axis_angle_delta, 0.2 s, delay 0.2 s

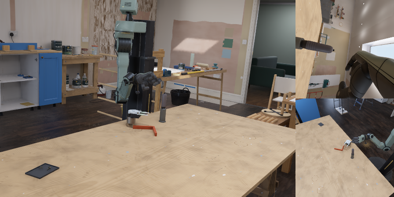R 314 487 245, 63 75 -20, -60 64 47, 26, tips 22 24 130, 23 84 130, 8 53 90, -13 48 80. Base. Camera 1903 1707 615, -77 -60 -22, -63 77 7

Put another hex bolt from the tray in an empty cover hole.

position: 4.1 0.5 -0.2; rotation: 0.23 0.75 -0.62 16.9; gripper: 1.1; thumb: 0.0 1.1 -0.1; index: 0.1 -1.1 0.0; middle: 0.0 0.0 0.1; ring: 0.0 0.0 0.1
